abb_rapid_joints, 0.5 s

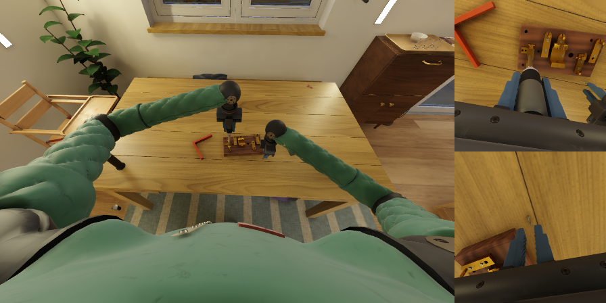R joints 25 42 -49 120 -133 100 150, 577 -189 50, 0 0 -100, -100 7 0, 15. L joints 58 31 -73 115 65 -100 77, 634 15 188, 0 -1 -100, 0 -100 1, 31. Torso joints 779. Camera 133 2 764, 54 3 -84, 4 -100 0
T_ROB_R: MoveAbsJ [25.0,42.1,-48.8,119.7,-133.5,100.1,150.2], vmax, fine, tool0;
T_ROB_R: g_MoveTo 14.6;
T_ROB_L: MoveAbsJ [58.3,31.2,-72.9,115.3,64.6,-100.1,77.5], vmax, fine, tool0;
T_ROB_L: g_MoveTo 30.8;
Set_torso [779.0];

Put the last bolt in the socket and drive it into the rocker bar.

T_ROB_L: MoveAbsJ [58.3,31.3,-72.8,114.9,65.0,-100.1,77.1], vmax, fine, tool0;
T_ROB_L: g_MoveTo 20.8;
